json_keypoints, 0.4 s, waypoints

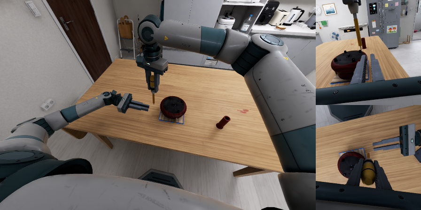R 529 125 1063, 1 0 -100, 35 94 1, 29. L 508 165 911, 0 -99 -13, -100 -1 2, 14. Base. Camera 130 18 1438, 61 12 -78, 20 -98 0
{"right": {"points": [527.7, 124.7, 1183.4, 520.6, 101.7, 1063.3, 537.6, 148.1, 1063.5]}, "left": {"points": [508.1, 284.4, 925.6, 491.7, 165.3, 910.9, 525.3, 165.5, 910.2]}, "base": [0.0, 0.0, 0.000]}

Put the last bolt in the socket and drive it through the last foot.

{"right": {"points": [611.9, 75.2, 1162.1, 606.7, 56.9, 1042.0, 620.4, 93.9, 1042.2]}, "left": {"points": [529.9, 328.4, 938.9, 514.4, 213.3, 904.3, 544.0, 218.7, 889.4]}}
